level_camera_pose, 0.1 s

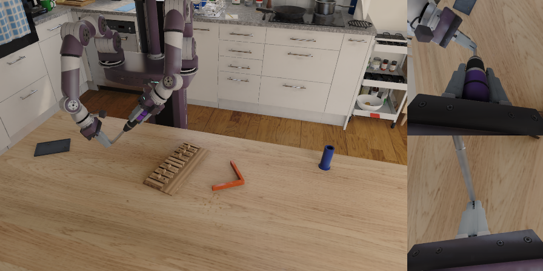R -411 796 1056, 47 88 5, 11 0 -99, 2. L -277 682 1070, -70 71 -8, 57 63 52, 35. Base. Camera 876, 0 58 81, 100 0 0
R397699514547588505511500401002 L431671517430571492557563552035 B500500500

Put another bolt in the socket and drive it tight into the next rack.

R398699514548588505511500401000 L431671517429570492563568538026
